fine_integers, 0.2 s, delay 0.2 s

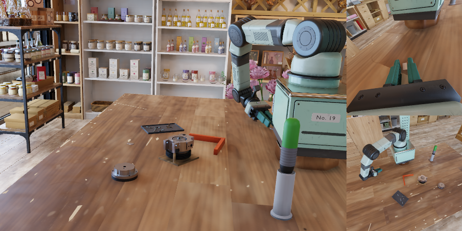R 68 -333 24, -50 78 -37, 84 54 0, 20. Camera 312 1167 430, 10 -96 -26, -99 -11 3
6751,-33284,2351,-9711,-17603,-6510,1987

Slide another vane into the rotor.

6640,-33306,1796,-9716,-17602,-6511,1987
